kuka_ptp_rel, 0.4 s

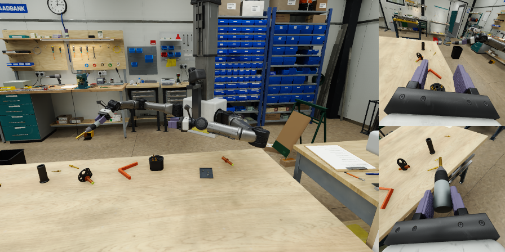R joints 100 81 -90 98 -100 42 15, 589 -522 226, 86 9 -50, 11 -99 0, 37. L joints 89 58 -76 122 -106 12 22, 513 112 311, 50 -87 1, -87 -50 0, 56. Torso joints 139. Base. Camera 1402 923 689, -75 -58 -32, -61 80 -1

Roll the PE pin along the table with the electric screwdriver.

R: PTP_REL {A1 0.23, A2 -11.33, A3 -2.01, A4 0.58, A5 -15.00, A6 7.62, A7 21.73}
R: GRIP(0.0)
L: PTP_REL {A1 -0.09, A2 -0.01, A3 0.02, A4 0.01, A5 -0.14, A6 -0.02, A7 0.08}
